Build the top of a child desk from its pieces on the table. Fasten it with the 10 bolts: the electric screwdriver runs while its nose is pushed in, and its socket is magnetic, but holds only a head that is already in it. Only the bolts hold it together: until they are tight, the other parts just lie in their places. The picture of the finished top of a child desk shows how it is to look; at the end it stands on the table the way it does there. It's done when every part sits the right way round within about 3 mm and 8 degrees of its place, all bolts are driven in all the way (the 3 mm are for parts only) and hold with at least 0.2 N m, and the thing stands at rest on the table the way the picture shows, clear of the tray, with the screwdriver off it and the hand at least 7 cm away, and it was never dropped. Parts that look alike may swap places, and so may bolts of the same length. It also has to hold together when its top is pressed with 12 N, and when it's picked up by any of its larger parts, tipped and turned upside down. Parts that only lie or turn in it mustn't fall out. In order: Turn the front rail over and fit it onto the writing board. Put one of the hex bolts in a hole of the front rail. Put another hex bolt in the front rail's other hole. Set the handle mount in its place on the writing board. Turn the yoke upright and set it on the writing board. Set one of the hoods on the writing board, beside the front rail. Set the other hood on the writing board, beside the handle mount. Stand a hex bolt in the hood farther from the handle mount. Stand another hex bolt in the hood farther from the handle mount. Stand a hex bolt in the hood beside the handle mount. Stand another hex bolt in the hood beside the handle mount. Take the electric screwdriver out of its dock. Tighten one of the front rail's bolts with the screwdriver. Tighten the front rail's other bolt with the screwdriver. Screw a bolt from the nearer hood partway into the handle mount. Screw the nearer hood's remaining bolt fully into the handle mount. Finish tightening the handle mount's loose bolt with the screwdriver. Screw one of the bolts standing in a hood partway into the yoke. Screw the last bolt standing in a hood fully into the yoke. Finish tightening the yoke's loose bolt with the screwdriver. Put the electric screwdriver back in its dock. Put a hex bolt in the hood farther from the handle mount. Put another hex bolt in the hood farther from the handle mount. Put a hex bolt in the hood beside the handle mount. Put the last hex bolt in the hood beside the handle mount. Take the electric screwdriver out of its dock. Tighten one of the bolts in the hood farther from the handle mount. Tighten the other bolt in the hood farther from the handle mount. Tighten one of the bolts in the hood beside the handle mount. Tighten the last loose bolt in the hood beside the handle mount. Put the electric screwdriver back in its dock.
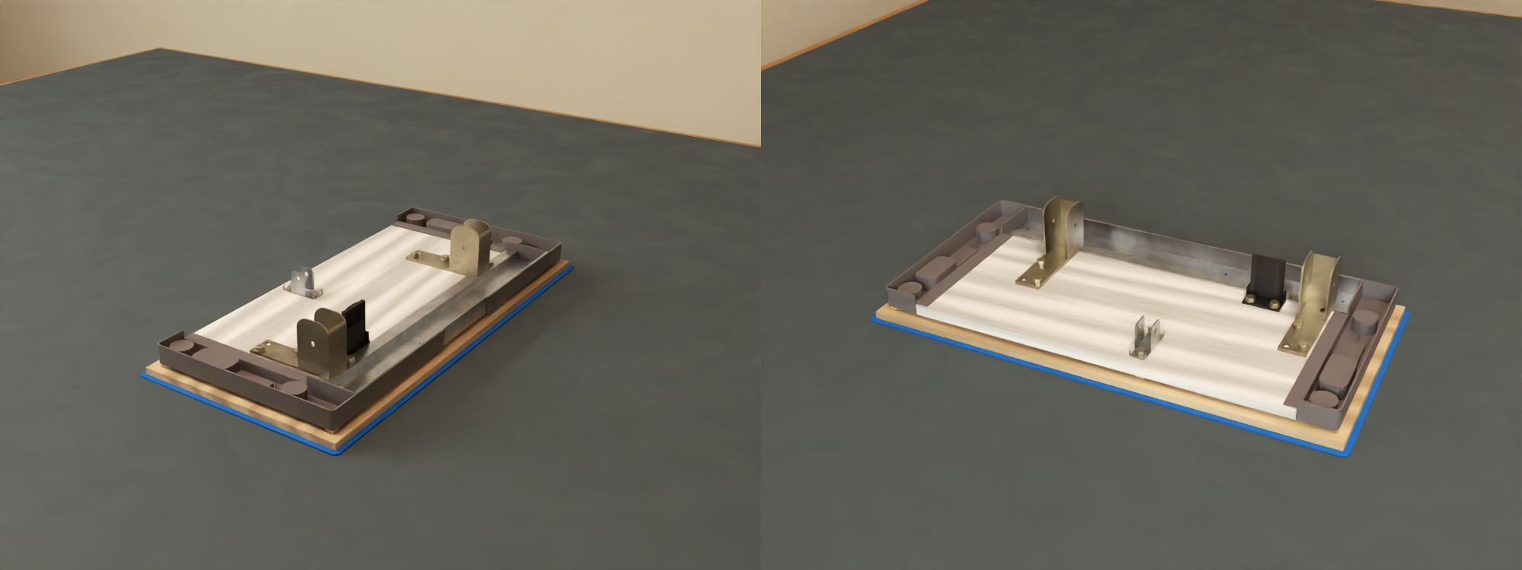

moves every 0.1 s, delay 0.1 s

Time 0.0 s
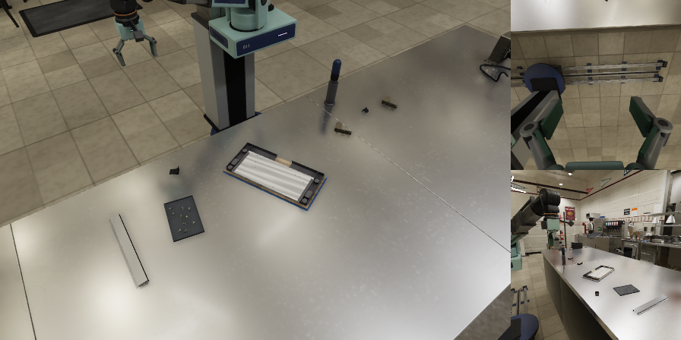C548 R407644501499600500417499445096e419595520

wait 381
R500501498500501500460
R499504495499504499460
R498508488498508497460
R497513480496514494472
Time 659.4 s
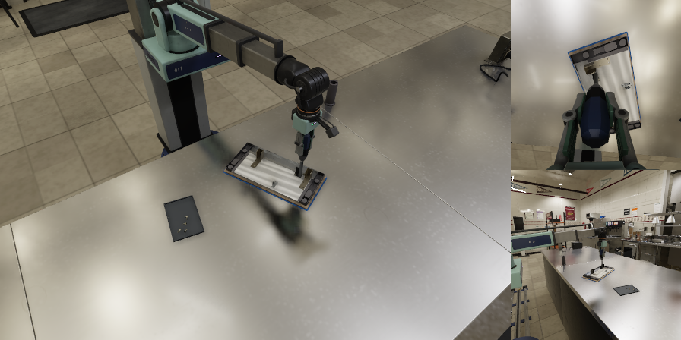C548 R538683439501600499428500431030e522628458

R500498500
hold
hold
hold
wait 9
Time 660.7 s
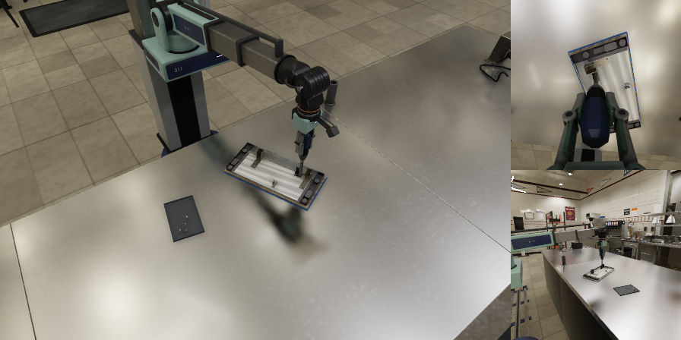C548 R538682438501600499428500431030e522628458

hold
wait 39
R500498500
R500496500
R500494500
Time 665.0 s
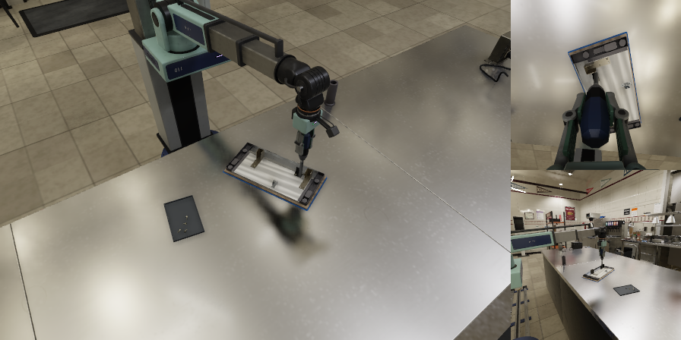C548 R538682438501600500428500431030e522628458

R500492500
hold
R500497500
hold
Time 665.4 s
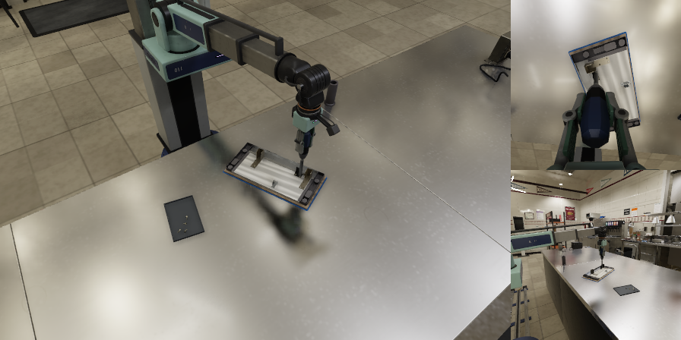C548 R538681439501600500427500431030e522626458

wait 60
R500498500
R499497500
R498494500500501500500
R494492501500504500500
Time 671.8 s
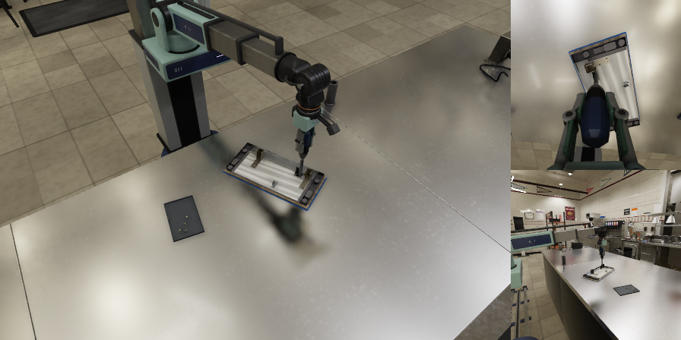C548 R538680438501600500427500431030e522626458

R488490503500510500500
R480489505500517500500
R472489508500525500500
R463489511500533500500
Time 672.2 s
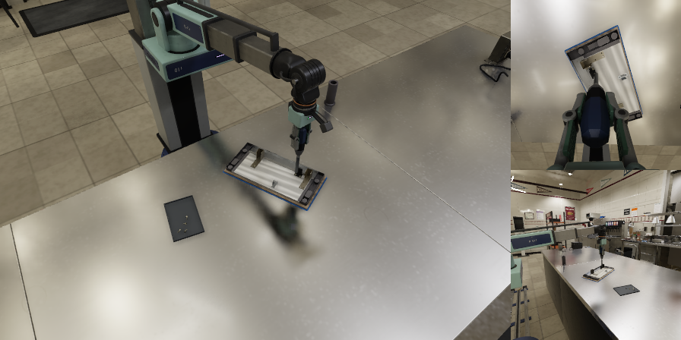C548 R532677440501600499417500445030e517623460

R456490514500539501500
R450491516500544501500
R449494517500545500500
R451496516500544500500
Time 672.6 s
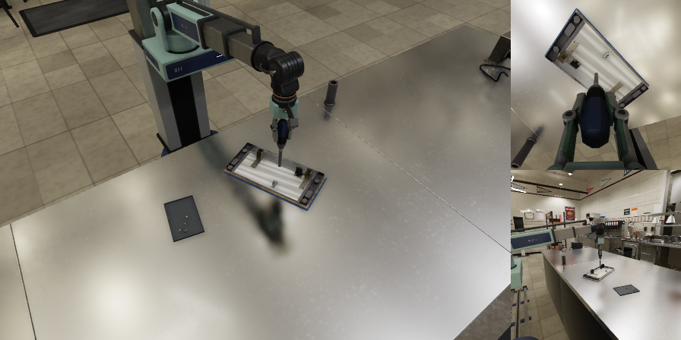C548 R517674444500600499401500490030e503621466

R455498514500540500500
R463499511500534500500
R470500509500527500500
R480500506500519500500
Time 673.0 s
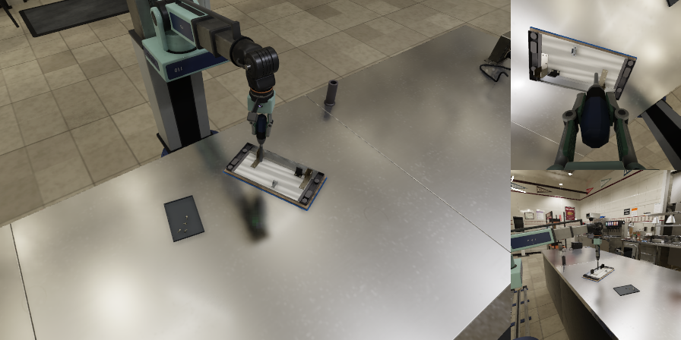C548 R503674448500600499405501531030e490621471

R487500504500511500500
R494500502500505500500
hold
hold
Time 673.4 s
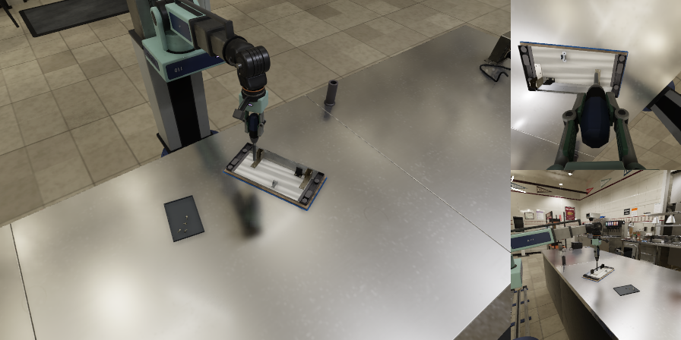C548 R500674449500600499409501541030e487621472

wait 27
R500500500
R501504500
R501508500
R501512500
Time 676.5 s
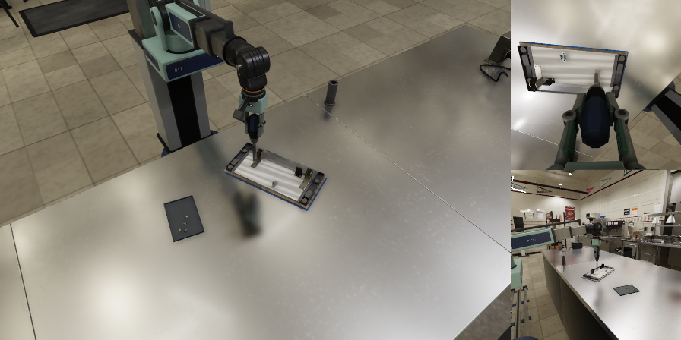C548 R500675449500600499409501541030e487622472

R500513500
R500511501
R500508501
R500504500500501500500
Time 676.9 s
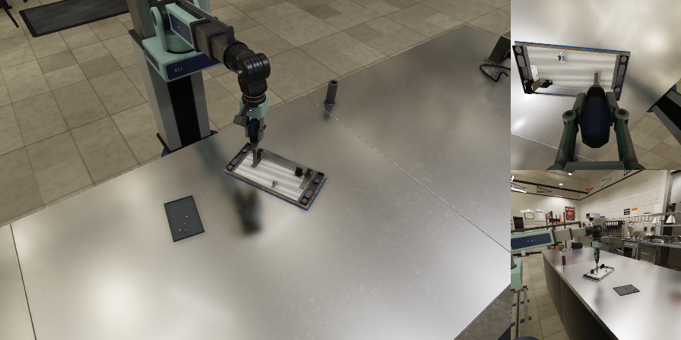C548 R500680450500600499409501541030e487626472

R500501500
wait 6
R499499500
hold
hold
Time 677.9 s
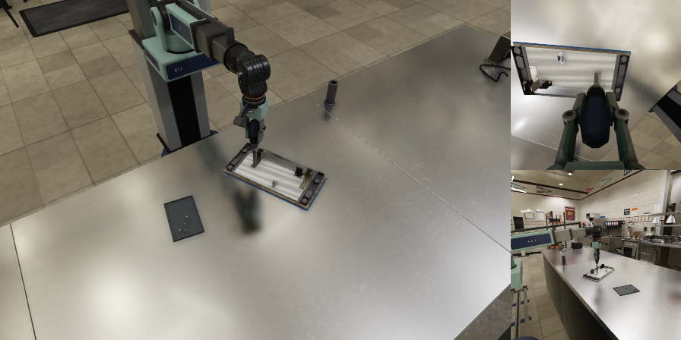C548 R500680449500600499409501541030e487626472

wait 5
R500500500
R500502500
R500503500
hold
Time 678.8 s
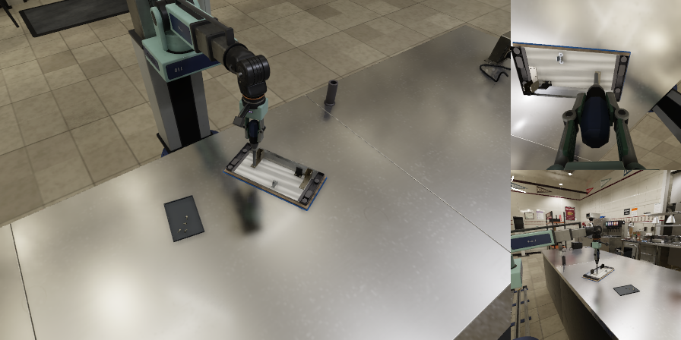C548 R500681449500600499409501541030e487627472

R500501500500495500500
R500500500500487500500
R500500500500480500500
R500501500500476500500
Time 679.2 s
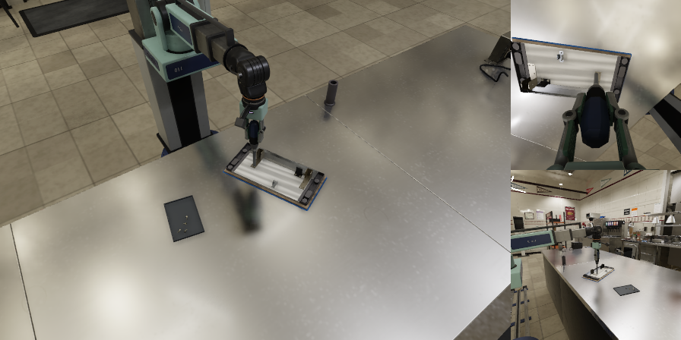C548 R500681449500600499404501527030e487627472

R500501500500475500500
R500501500500475500500
R501501500500475500500
R501501500500475500500
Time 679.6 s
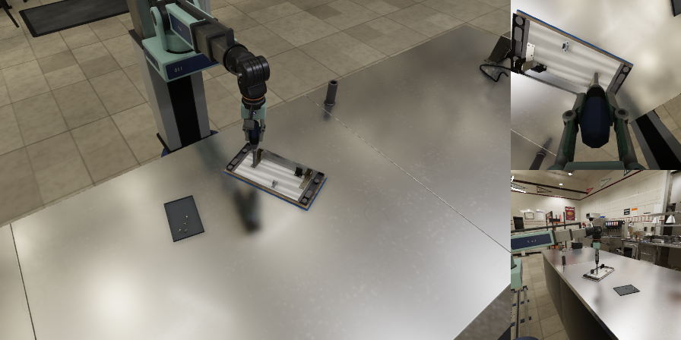C548 R500681450500600499400500498030e487627472

R501500501500475500500
R500499501500475500500
R500499500500475500500
R500499500500475500500
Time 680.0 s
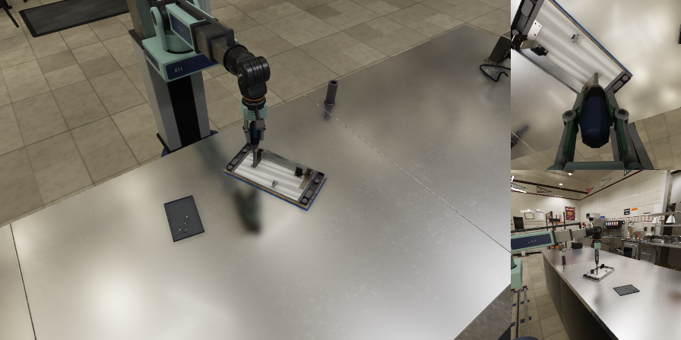C548 R500681450500600499404500472030e487628472

R500499500500475500500
R500499500500475500500
R500499500500475500500
R500499500500475500500
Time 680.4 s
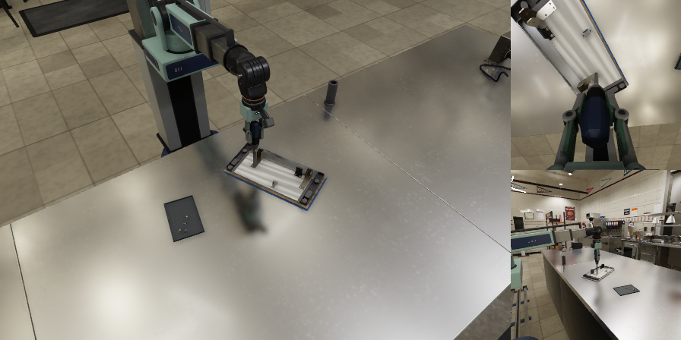C548 R500681450500600500418500442030e487628472

R500499501500480500500
R500499501500487500500
hold
hold
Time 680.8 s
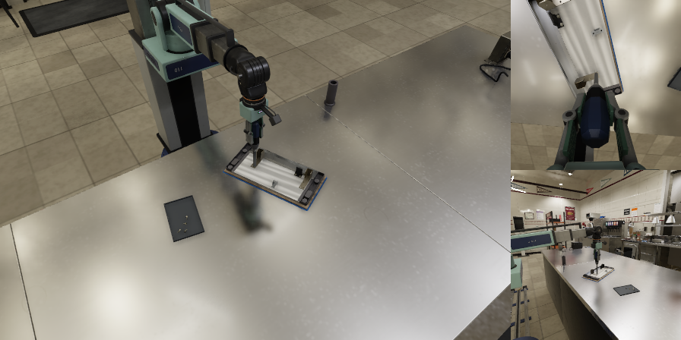C548 R500681450500600499428500431030e487628472

hold
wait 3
R500496500
R500493500
R500491500
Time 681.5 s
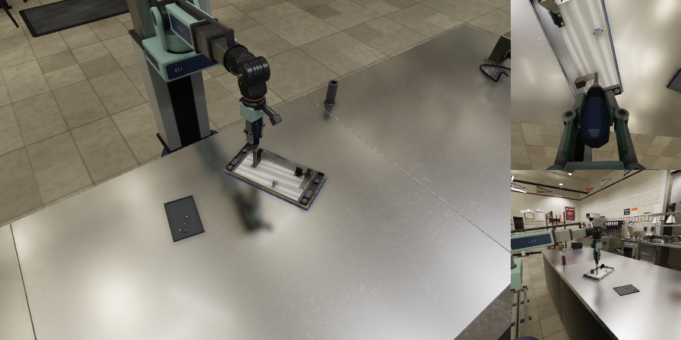C548 R500680450500600499428500431030e487627472

hold
hold
hold
hold
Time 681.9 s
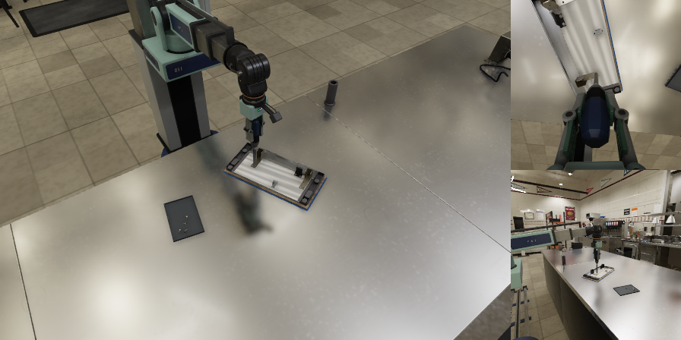C548 R500679450500600500428500431030e487626471

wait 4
R500497500
R500494500
R500489500
R499485500
R499485500
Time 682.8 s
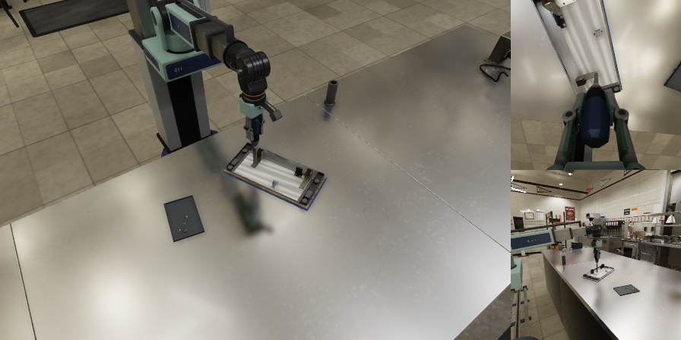C548 R500676450500600500428500431030e487623471

R500488500
R500492500
hold
hold
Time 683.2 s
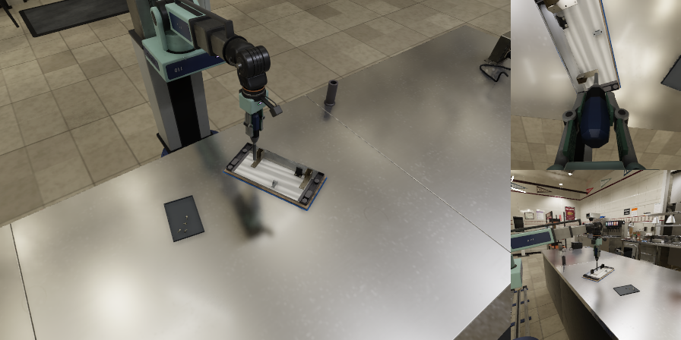C548 R500673450500600500428500431030e487621471

hold
hold
hold
hold
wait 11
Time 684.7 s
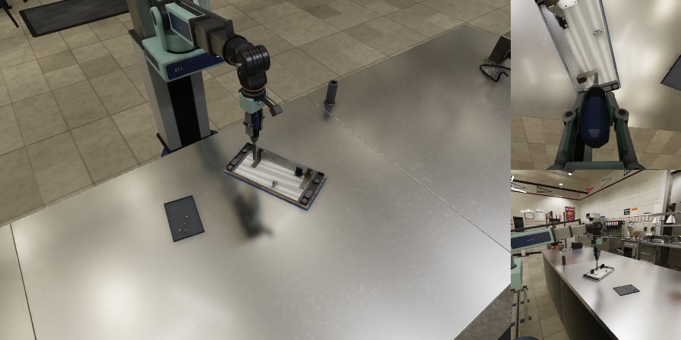C548 R500673450500600500428500431030e487621471

hold
hold
hold
hold
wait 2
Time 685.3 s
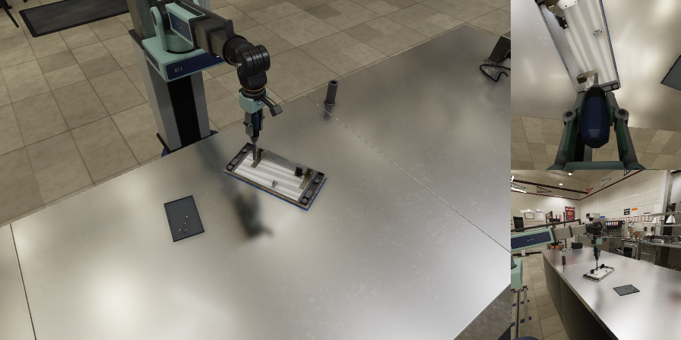C548 R500673450500600500428500431030e487621471

hold
hold
hold
hold
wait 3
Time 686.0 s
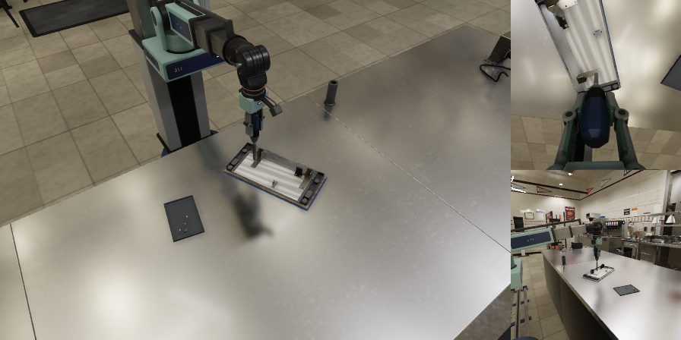C548 R500673450500600500428500431030e487621471

hold
hold
hold
hold
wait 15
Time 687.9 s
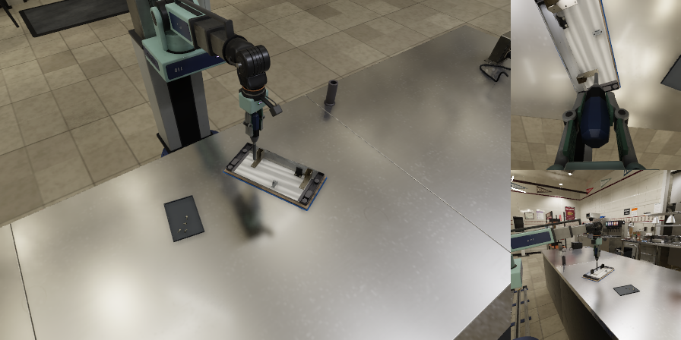C548 R500673450500600500428500431030e487621471

hold
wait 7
R501499499
R503499496
R507499490
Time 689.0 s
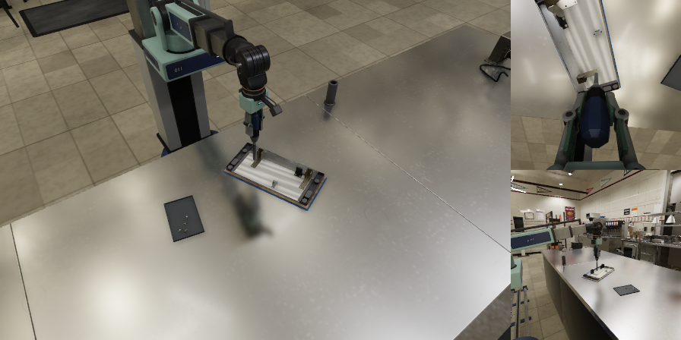C548 R500673450500600500428500431030e488621471

R511498483
R516497476
R521497469
R524497465
